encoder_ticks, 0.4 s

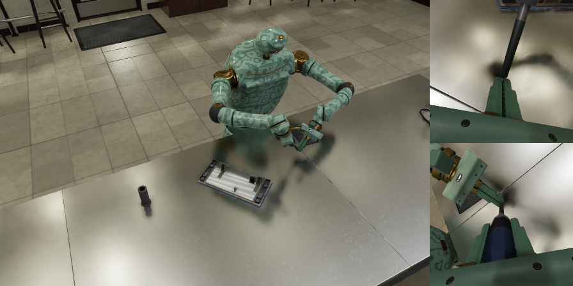R joints 114 34 -83 76 154 -101 8, 608 -114 168, -15 55 -82, 88 -29 -36, 30. L joints 94 29 -80 100 -114 60 -23, 583 -27 57, 18 -66 -73, -96 -27 0, 2. Torso joints 146. Base. Camera 1472 -873 1192, -67 29 -68, 41 91 -2
3346,2440,1098,2909,3804,895,2139,30,3116,2378,1140,3182,751,2732,1784,2,146,0,0,2048

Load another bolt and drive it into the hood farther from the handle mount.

3375,2445,1038,2914,3822,942,2483,0,3112,2377,1139,3179,752,2728,1782,0,148,0,0,2048
